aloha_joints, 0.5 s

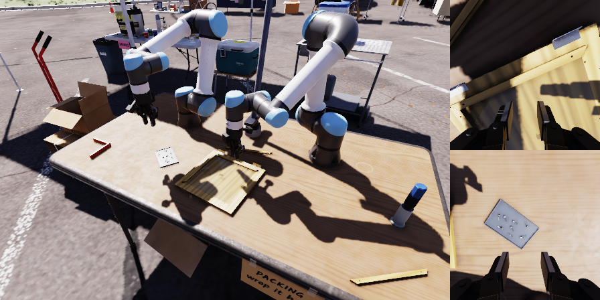R joints -11 -17 123 105 90 -11, 432 -360 221, -1 0 -100, 0 -100 0, 40. L joints 37 6 124 130 90 7, 332 42 94, 0 0 -100, 51 86 0, 31. Camera 1122 430 773, -70 -39 -60, -47 88 -3
[0.654, 0.106, 2.163, 2.271, 1.570, 0.115, 0.36, -0.200, -0.293, 2.141, 1.835, 1.574, -0.197, 0.47]

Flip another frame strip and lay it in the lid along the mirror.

[0.729, -0.012, 2.280, 2.269, 1.567, -0.153, 0.36, -0.199, -0.293, 2.141, 1.835, 1.575, -0.197, 0.47]
